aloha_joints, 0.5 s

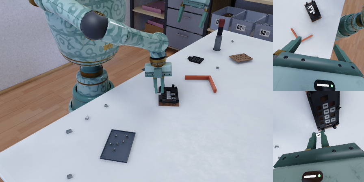R joints 87 6 -113 83 -130 80 -63, 472 -6 828, 15 -5 -99, 81 58 9, 16. L joints 90 76 -80 114 -99 94 -81, 412 296 1040, 0 -42 -91, -100 0 0, 110. Torso joints 340. Base. Camera 1016 -773 1446, -55 62 -55, 75 66 0
[1.567, 1.322, -1.397, 1.987, -1.719, 1.634, -1.422, 1.00, 1.524, 0.105, -1.970, 1.451, -2.264, 1.389, -1.105, 0.14, 0.340, 0.000, 0.000, 0.000]

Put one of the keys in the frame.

[1.566, 1.323, -1.397, 1.987, -1.717, 1.633, -1.423, 1.00, 1.470, -0.005, -1.979, 1.289, -2.259, 1.354, -1.159, 0.08, 0.340, 0.000, 0.000, 0.000]
